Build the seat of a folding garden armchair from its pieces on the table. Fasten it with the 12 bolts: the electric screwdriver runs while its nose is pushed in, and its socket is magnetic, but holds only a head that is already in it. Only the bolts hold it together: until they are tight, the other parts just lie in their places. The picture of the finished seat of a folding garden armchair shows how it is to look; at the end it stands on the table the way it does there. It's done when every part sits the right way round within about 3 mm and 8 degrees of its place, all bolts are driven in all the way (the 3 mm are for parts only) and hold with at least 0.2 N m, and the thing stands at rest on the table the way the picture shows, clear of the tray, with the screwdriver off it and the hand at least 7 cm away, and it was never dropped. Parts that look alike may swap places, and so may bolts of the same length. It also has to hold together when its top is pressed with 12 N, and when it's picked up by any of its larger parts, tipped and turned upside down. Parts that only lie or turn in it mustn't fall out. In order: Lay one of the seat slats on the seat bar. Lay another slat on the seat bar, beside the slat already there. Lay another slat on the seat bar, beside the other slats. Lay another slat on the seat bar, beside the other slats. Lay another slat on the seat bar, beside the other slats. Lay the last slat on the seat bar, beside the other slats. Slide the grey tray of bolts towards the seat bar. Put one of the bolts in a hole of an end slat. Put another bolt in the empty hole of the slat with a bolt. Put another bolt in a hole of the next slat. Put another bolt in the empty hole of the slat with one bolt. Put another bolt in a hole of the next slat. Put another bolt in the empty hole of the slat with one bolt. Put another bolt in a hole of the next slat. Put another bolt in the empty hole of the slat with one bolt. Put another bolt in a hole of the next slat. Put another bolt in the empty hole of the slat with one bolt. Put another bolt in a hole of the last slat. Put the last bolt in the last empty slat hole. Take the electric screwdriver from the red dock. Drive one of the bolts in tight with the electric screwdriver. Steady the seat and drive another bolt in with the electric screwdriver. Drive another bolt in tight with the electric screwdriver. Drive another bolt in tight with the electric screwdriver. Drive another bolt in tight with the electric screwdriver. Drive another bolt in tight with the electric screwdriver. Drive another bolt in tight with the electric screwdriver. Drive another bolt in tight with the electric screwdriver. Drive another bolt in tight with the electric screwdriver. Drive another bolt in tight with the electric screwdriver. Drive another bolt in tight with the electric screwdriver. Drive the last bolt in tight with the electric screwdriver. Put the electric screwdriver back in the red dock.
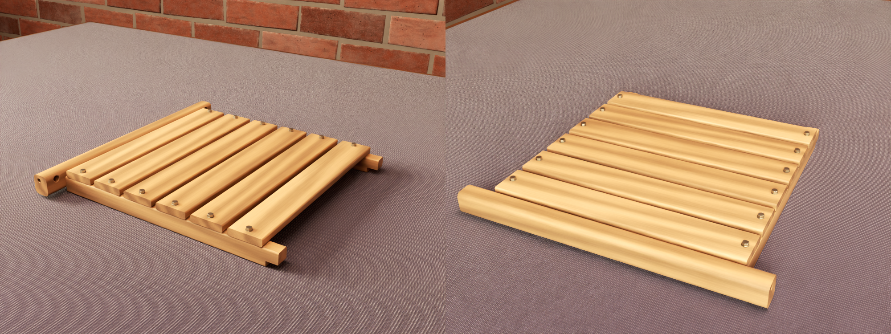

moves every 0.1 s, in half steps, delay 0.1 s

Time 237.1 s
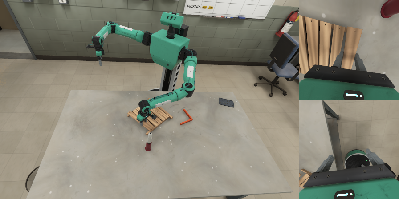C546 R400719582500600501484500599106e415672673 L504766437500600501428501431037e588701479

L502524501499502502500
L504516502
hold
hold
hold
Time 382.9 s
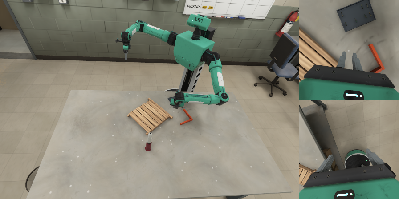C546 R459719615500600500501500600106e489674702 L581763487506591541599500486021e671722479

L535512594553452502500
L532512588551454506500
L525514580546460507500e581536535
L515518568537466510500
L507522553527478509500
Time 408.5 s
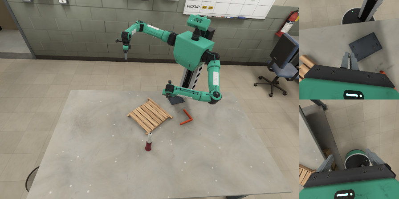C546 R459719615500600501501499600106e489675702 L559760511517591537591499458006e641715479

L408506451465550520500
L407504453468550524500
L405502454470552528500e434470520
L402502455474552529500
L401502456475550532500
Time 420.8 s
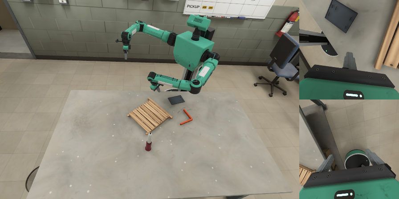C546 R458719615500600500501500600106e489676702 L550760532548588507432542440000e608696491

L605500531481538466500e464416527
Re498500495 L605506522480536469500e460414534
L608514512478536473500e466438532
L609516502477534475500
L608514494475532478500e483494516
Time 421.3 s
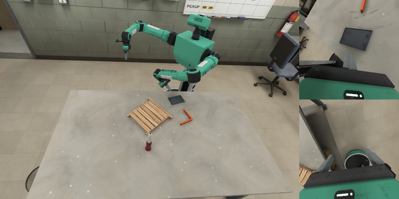C546 R458719615500600500501500600106e489675702 L581761538567567468427553457000e600679497

L609520493473530482500
L597520491475526487500
L583522491479522489500
L564526488484518492500
L543526486488512496500
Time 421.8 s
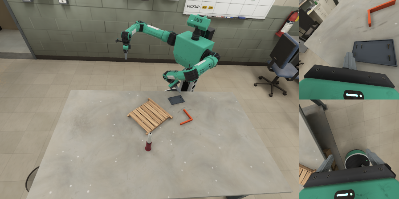C546 R459719615500600500501500600106e489675702 L603767536564550442424554463000e596683501

L524522488e495512506
Re500498496 L513516491
L505508494500500500500
hold
hold
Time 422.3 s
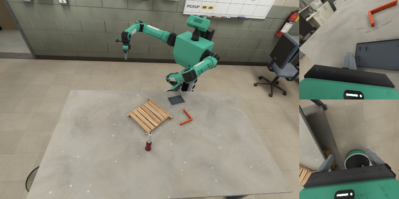C546 R459719615500600500501500600106e489675702 L608772533562548438423553464000e595685501

hold
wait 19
L500500500
L492502498500502500500
L484504496500504500500
L485508495500504500500
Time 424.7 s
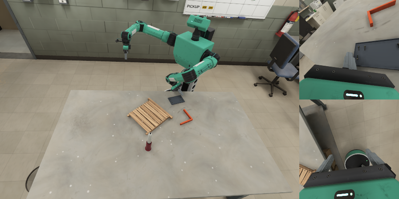C546 R459719615500600500501500600106e489675702 L606772533562547437423553465000e595685502

L491510495500504500500
L496510498
L500508500
L500504500
L499502497
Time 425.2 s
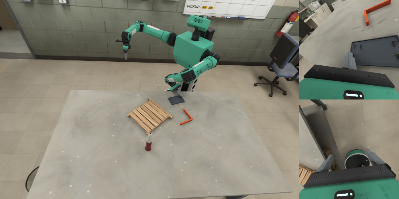C546 R459719615500600500501500600106e489675702 L604775532561547436423553466000e594686503

L497500496
L496500498
L496498498
L498498499
hold
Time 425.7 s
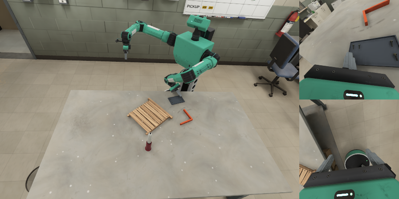C546 R459719615500600500501500600106e489675702 L602775532561547436423553466000e594686503

hold
L503496499
L503492499
L504490500500498504500
L504490502500496509500
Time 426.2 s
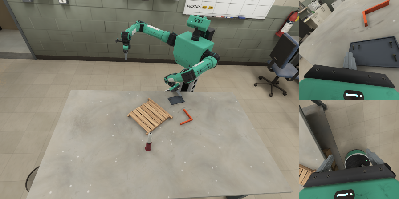C546 R458719615500600500501500600106e489675702 L603773532560549437422552465000e594685502

L502494501496494516500
L500498500494492524500
L500500500494490526500
L500502500492490525514
L498502499489490526511
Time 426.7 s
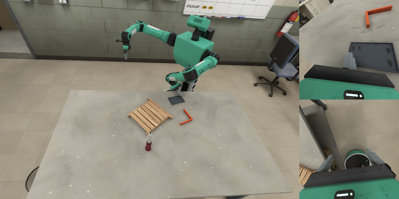C546 R459719615500600500501500600106e489675702 L602773532555556438416534457000e597682500

L498500499487490525500
L499500497486492522500
L499500497485492521500
L499498497484492519500
L499498497483494516500
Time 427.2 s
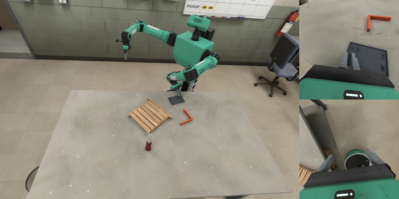C546 R459719615500600500501500600106e489675702 L601773531548558434416510447011e596681501

L501498498485496512500
L503498499489496508500
hold
hold
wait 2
Le566608437
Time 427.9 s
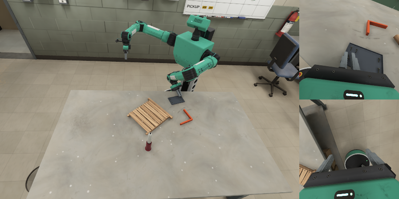C546 R459719615500600500501500600106e489675702 L601773531546556431417500445011e595681502

Re497500496
hold
hold
hold
hold
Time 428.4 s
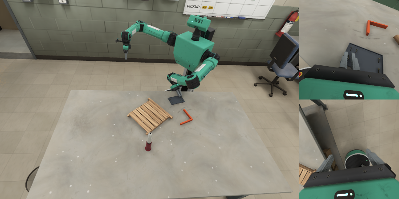C546 R459719615500600500501500600106e489675702 L601773531546556431417500445011e602694495

hold
hold
hold
hold
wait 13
L503502499499496502500
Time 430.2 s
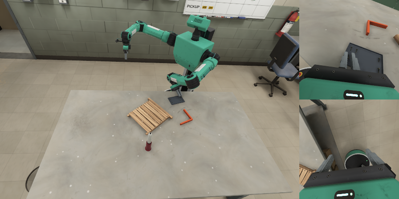C546 R459719615500600500501500600106e489675702 L601773531546556431417500444011e603694495

L501506498499490502500
L501508498500490500500
L501508498500492500500
L503508499500494500500
L503508499
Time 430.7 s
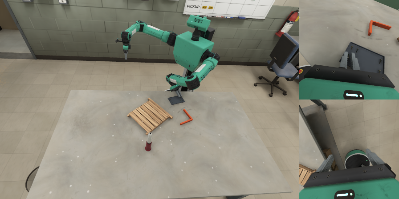C546 R459719615500600500501500600106e489675702 L601775531551556434421500439011e604696494

L503508499
L502508501
L502506501
L503498499
hold
